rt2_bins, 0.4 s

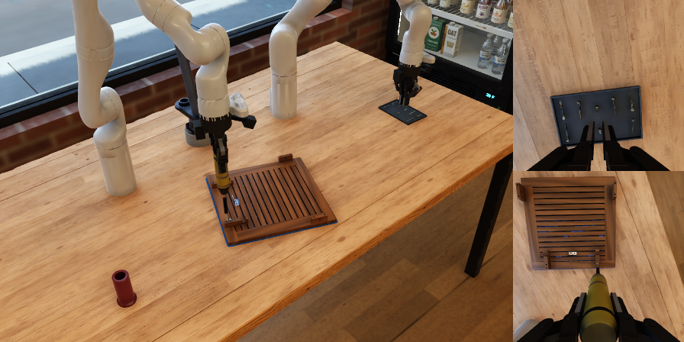R 427 -191 997, 2 0 -100, 91 -41 1, 33. L 342 654 817, 1 -2 -100, 98 -20 1, 11. Camera 1337 -752 1770, -64 47 -61, 62 79 -4

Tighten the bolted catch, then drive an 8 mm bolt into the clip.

0 128 128 128 128 128 128 186 127 130 117 130 129 134 223
